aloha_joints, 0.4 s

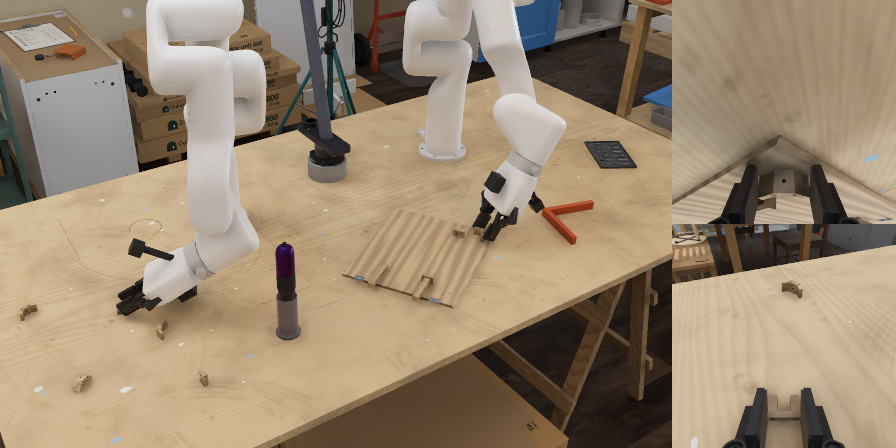R joints -15 18 -9 150 -82 59 166, 267 -618 26, -35 -80 -49, -92 40 0, 25. L joints 36 16 -20 135 54 41 48, 450 145 37, -10 -45 -89, 97 -23 1, 39. Camera 1516 -924 983, -71 45 -54, 53 85 0
[0.632, 0.277, -0.351, 2.360, 0.943, 0.723, 0.841, 0.44, -0.267, 0.319, -0.149, 2.619, -1.437, 1.027, 2.898, 0.28]

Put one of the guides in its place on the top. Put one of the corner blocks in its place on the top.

[0.632, 0.281, -0.349, 2.359, 0.947, 0.723, 0.840, 0.61, -0.267, 0.319, -0.149, 2.619, -1.437, 1.028, 2.898, 0.00]
